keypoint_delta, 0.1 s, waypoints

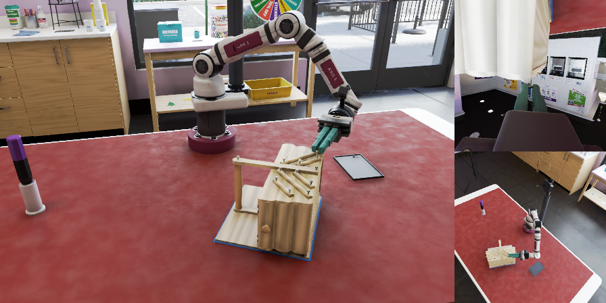R 211 394 801, -53 13 -84, 84 -4 -54, 6. Camera 570, -1 45 90, 100 2 0

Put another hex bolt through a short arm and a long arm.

R500506500505500497495500503
